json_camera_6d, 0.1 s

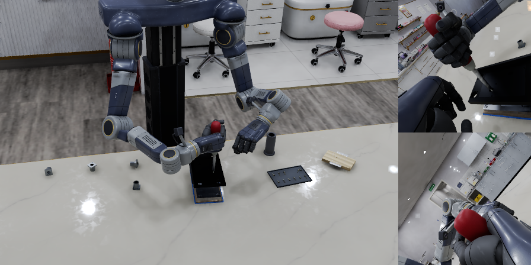R 73 -31 1619, 30 -62 73, 95 12 -29, 0, tips 35 62 104, 20 35 71, 5 36 68, -9 32 63, -22 31 60. L 153 79 1653, -23 90 38, 69 -13 72, 6, tips 18 -32 107, 18 -62 108, 7 -43 74, -10 -40 66, -21 -40 59. Base. Camera 1149, 2 -82 -57
{"right": {"position": [0.073, -0.031, 1.619], "rotation": [-0.097, -0.776, -0.623, 0.949, 0.116, -0.293], "gripper": 0.000, "thumb": [0.035, 0.062, 0.104], "index": [0.020, 0.035, 0.071], "middle": [0.005, 0.036, 0.068], "ring": [-0.009, 0.032, 0.063], "little": [-0.022, 0.031, 0.060]}, "left": {"position": [0.153, 0.079, 1.653], "rotation": [-0.691, -0.423, 0.586, 0.686, -0.126, 0.717], "gripper": 0.006, "thumb": [0.018, -0.032, 0.107], "index": [0.018, -0.062, 0.108], "middle": [0.007, -0.043, 0.074], "ring": [-0.010, -0.040, 0.066], "little": [-0.021, -0.040, 0.059]}, "base": [0.000, 0.000, 0.000]}

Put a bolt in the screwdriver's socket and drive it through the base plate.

{"right": {"position": [0.074, -0.031, 1.620], "rotation": [-0.099, -0.777, -0.622, 0.949, 0.114, -0.293], "gripper": 0.000, "thumb": [0.034, 0.064, 0.103], "index": [0.021, 0.047, 0.058], "middle": [0.005, 0.043, 0.058], "ring": [-0.009, 0.042, 0.055], "little": [-0.022, 0.041, 0.047]}, "left": {"position": [0.153, 0.080, 1.653], "rotation": [-0.691, -0.423, 0.586, 0.686, -0.127, 0.717], "gripper": 0.005, "thumb": [0.018, -0.032, 0.107], "index": [0.019, -0.061, 0.108], "middle": [0.007, -0.043, 0.074], "ring": [-0.010, -0.040, 0.066], "little": [-0.021, -0.040, 0.059]}, "base": [0.000, 0.000, 0.000]}
